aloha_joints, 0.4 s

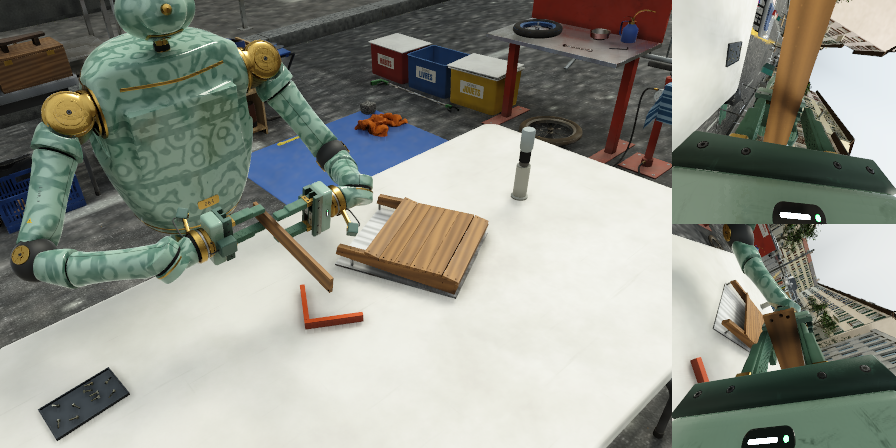R joints 45 39 -52 103 147 -49 33, 449 -12 241, 0 100 0, 18 -1 98, 38. L joints 37 22 -30 92 134 -72 49, 495 12 234, 1 -100 0, 18 0 98, 49. Torso joints 304. Base. Camera 1346 -452 893, -67 48 -57, 61 79 -6
[0.653, 0.385, -0.520, 1.601, 2.336, -1.259, 0.858, 0.44, 0.778, 0.676, -0.902, 1.804, 2.560, -0.853, 0.577, 0.35, 0.304, 0.000, 0.000, 0.000]

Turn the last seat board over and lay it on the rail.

[0.650, 0.385, -0.520, 1.603, 2.335, -1.258, 0.857, 0.27, 0.777, 0.675, -0.901, 1.805, 2.560, -0.853, 0.575, 0.26, 0.304, 0.000, 0.000, 0.000]
